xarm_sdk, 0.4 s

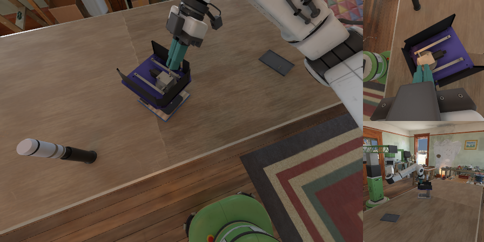R 787 96 204, -22 48 -85, 96 28 -8, 6. Base. Head -20 68. Camera 495 176 505, 34 -13 -93, -34 -94 0
arm.set_servo_cartesian([786.8, 95.8, 204.2, -174.3, -31.2, 103.5])
arm.set_gripper_position(54)
base.move(0.0, 0.0, 0.0)
head.move(-20.1, 68.5)

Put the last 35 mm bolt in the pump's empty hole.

arm.set_servo_cartesian([786.4, 96.0, 199.9, -174.3, -31.2, 103.5])
arm.set_gripper_position(0)
base.move(0.0, 0.1, 0.0)
head.move(-20.2, 68.4)
